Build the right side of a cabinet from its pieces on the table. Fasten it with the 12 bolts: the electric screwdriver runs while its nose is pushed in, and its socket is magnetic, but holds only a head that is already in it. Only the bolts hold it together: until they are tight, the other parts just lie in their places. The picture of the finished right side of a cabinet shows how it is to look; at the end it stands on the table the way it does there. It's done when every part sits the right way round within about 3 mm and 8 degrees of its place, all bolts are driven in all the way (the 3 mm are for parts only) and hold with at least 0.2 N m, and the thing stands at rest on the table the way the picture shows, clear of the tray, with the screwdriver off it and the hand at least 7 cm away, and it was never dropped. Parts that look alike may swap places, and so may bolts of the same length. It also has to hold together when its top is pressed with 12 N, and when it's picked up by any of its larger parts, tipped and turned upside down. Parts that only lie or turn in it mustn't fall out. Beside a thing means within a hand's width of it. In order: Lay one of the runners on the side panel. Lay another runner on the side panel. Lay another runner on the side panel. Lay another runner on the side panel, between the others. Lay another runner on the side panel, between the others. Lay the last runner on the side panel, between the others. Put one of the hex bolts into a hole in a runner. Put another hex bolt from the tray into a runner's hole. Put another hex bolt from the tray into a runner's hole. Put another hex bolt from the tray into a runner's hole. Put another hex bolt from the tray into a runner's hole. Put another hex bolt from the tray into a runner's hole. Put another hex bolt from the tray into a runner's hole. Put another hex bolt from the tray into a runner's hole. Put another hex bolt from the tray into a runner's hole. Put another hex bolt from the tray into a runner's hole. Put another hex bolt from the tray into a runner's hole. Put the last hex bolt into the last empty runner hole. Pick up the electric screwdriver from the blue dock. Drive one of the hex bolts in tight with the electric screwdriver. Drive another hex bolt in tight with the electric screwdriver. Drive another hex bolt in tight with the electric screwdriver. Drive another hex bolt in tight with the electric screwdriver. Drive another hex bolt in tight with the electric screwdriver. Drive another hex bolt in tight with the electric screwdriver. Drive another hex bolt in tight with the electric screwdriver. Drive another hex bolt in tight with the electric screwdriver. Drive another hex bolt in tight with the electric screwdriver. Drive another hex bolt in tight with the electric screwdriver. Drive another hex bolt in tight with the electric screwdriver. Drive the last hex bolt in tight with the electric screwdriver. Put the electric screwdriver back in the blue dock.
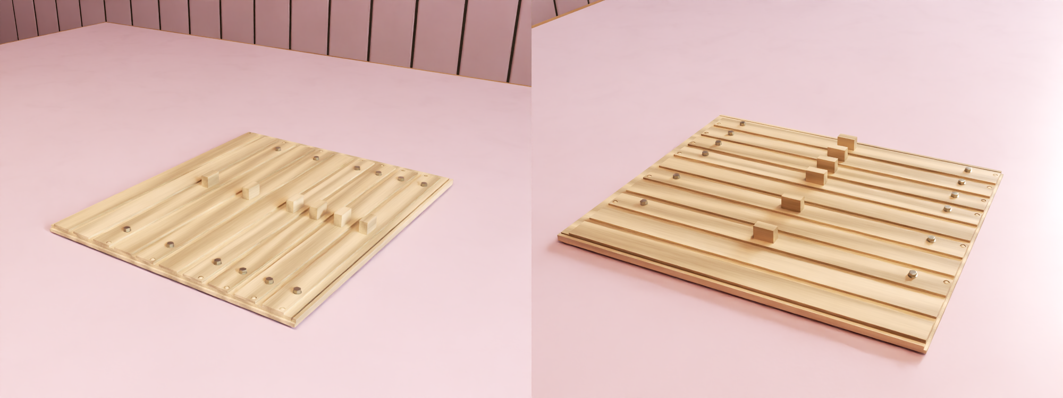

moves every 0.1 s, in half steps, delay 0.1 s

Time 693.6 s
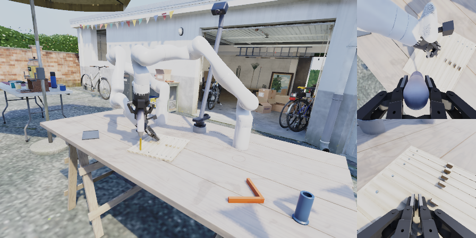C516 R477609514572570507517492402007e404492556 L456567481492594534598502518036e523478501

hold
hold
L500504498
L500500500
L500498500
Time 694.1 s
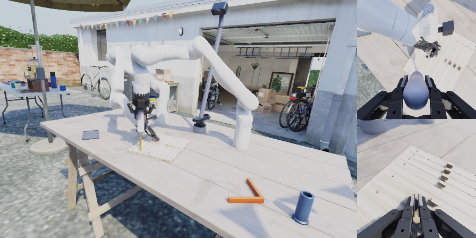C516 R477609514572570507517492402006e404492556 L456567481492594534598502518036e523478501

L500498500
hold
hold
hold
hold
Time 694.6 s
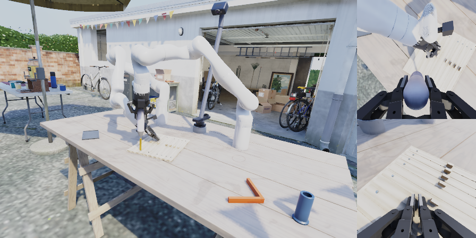C516 R477609514572569507517492402007e404492556 L456567481492594534598502518036e524478501

hold
hold
hold
hold
hold
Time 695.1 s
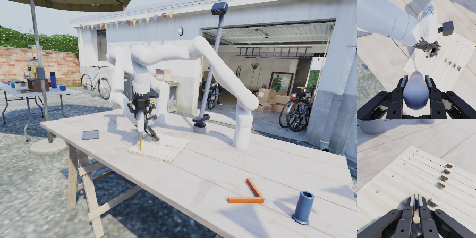C516 R477609514572569507517492402007e404492556 L456567481492594534598502518036e524478501

hold
hold
hold
hold
hold
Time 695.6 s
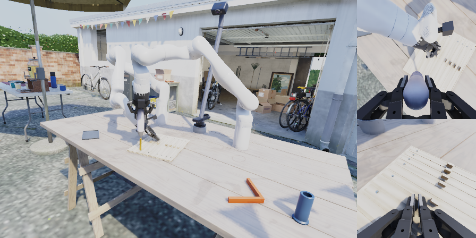C516 R477609514572569507517492402007e404492556 L456567481492594534598502518036e524478501

L500504500
L500508500
L500510500
L500512500
L498510500
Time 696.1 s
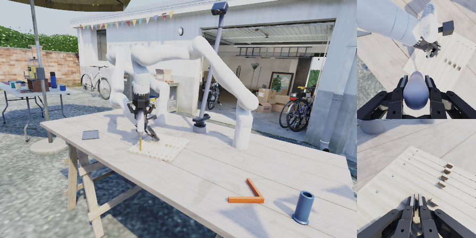C516 R477609514572570507517492402006e404492556 L456567481492594534598502518036e523478501

L498512500
hold
L500510498
hold
hold
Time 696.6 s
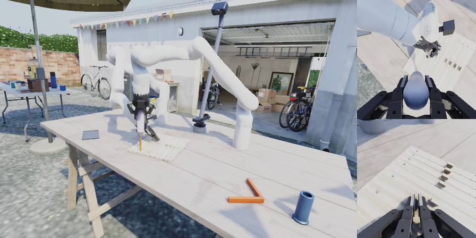C516 R477609514572570507517492402007e404492556 L456568481492594534598502518036e523478501

hold
L500512500
hold
hold
hold
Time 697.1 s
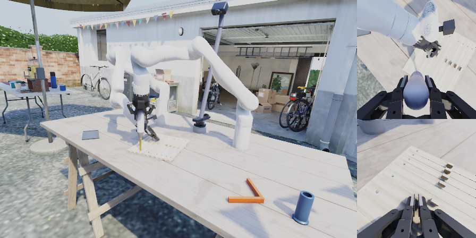C516 R477609514572570507517492402007e404492556 L456568481492594534598502518036e523478501

hold
hold
hold
L500512500
hold
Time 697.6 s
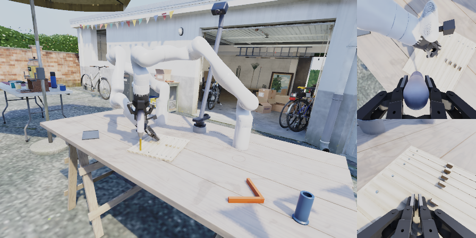C516 R477609514572570507517492402007e404492556 L456568481492594534598502518036e523478501

hold
hold
hold
hold
L500512498
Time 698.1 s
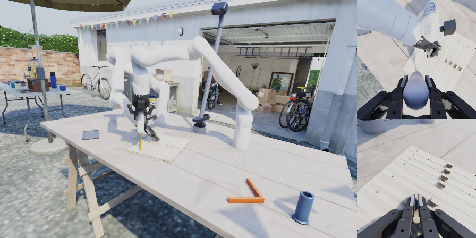C516 R477609514572570507517492402006e404492556 L456568481492594534598502519036e523478501

hold
hold
L500512500
hold
hold
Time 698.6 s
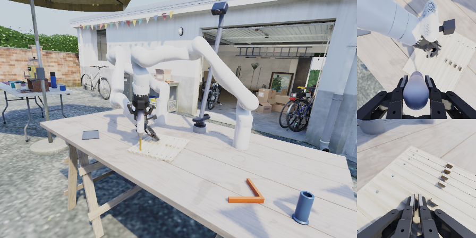C516 R477609514572570507517492402006e404492556 L456568481492594534598502518036e523479501

hold
hold
hold
L500512498
hold
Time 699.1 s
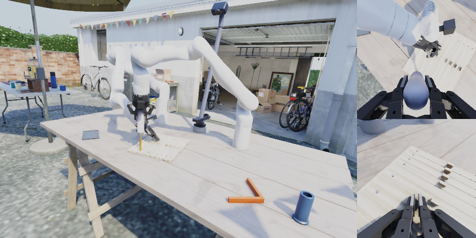C516 R477609514572570507517492402007e404492556 L456568481492594534598502518036e523478501

hold
hold
hold
hold
hold
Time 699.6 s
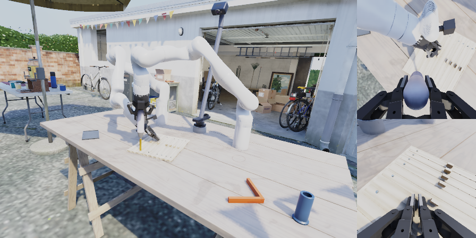C516 R477609514572570507517492402007e404492556 L456568481492594534598502518036e523478501

hold
hold
hold
hold
hold
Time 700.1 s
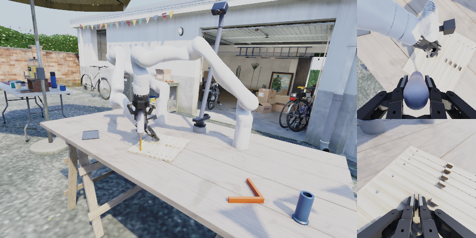C516 R477609514572570507517492402007e404492556 L456568481492594534598502518036e523479501

hold
hold
hold
hold
hold
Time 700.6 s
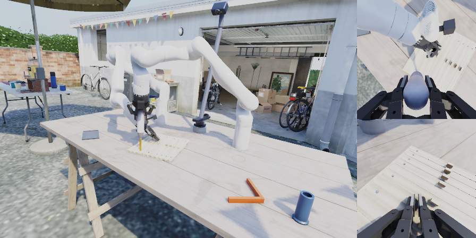C516 R477609514572570507517492402006e404492556 L456568481492594534598502518036e523479501

hold
hold
hold
hold
hold
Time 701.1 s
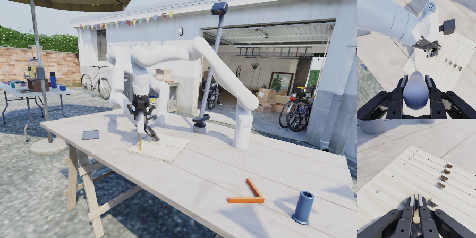C516 R477609514572570507517492402006e404492556 L456568481492594534598502518036e523479501

hold
hold
hold
hold
hold
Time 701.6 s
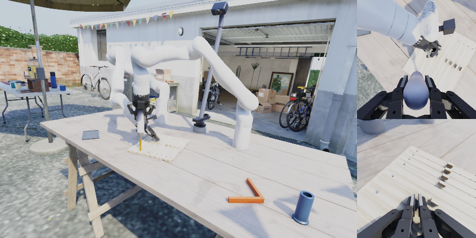C516 R477609514572570507517492402007e404492556 L456568481492594534598502518036e523478501

L500506500
L500500500
L500488500
L500480500
L500476500
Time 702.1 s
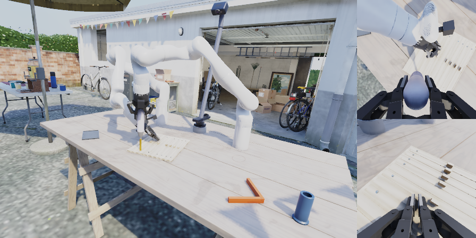C516 R477609514572569507517492402006e404492556 L456567481492594534598502518036e523478501

L500472500
hold
hold
hold
hold
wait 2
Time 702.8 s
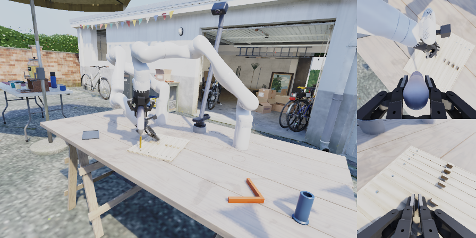C516 R477609514572569507517492402006e404492556 L456564481492594534598502518036e524477501

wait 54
L500494500
R500510500 L500488500
R500506500 L500478498
R498496500 L508464491500502500500e504494499
R496486501 L519456483500506500500
R490468500 L538458473500514500500
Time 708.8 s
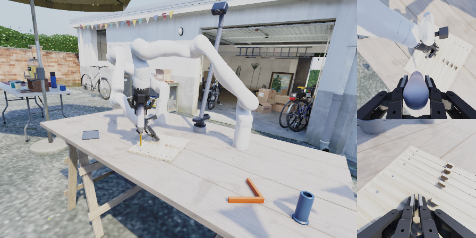C516 R477609514571570507517493402007e404492556 L457560480492594534598502518036e525476501

R483458503500500502500 L557464460500518500500
R472456509499498508500 L573474447500522500500
R461458521497498514509 L583480438502526500500
R450462537498498522500e542422547 L587486437500528498500
R440468550496498530517 L590486436500528498500
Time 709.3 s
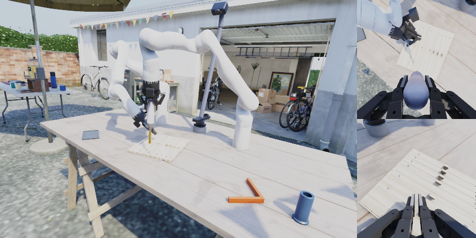C516 R471599516567574506518492402006e407481563 L473552469498594535600503500036e532470495

R436470559497496536500 L589484438500530500500
R428472566496496542506 L590486436500530498500e524488472
R428472568496496544500 L587486437500528498500
R428472570496496542507 L587486439500528498500
R430472568498498542500 L588484435500528500500
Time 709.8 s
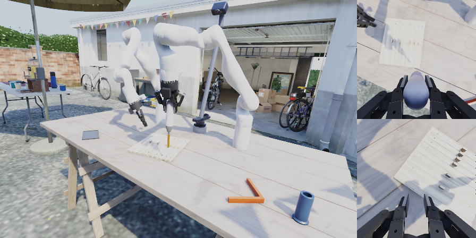C516 R453591531539592504523494403031e425458580 L497549453508594534596502473036e539466487

R433474565498498542506 L585486437500528500500
R440476556499498538500 L586486435498528500500
R450480548498500530500 L586484435498528500500e523492478
R465486532498500522500 L588484435498528498500
R478492518499500514500 L590488436500528498500
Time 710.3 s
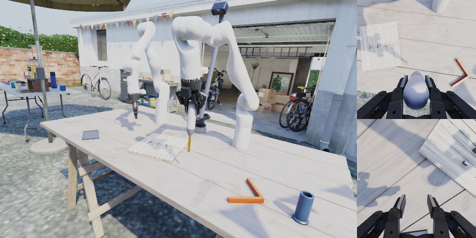C516 R436585547507600500525499403045e445445596 L521545437516594531586502449036e547463480

R493496507 L588488435500528500500
L588486435500528500500
R500500500 L585486437500528500500
L585486437498528500500
R500500500 L586488435498528498500
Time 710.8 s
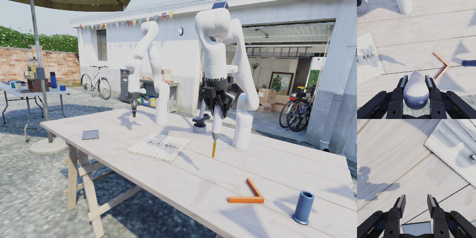C516 R433584549501600500525500403045e449444598 L544542420523594526570503429036e555462472

L586488435498530498500
L588488435500528500500e525500476
L587486437500528500500
L587486437498528500500
L585486437498528500500
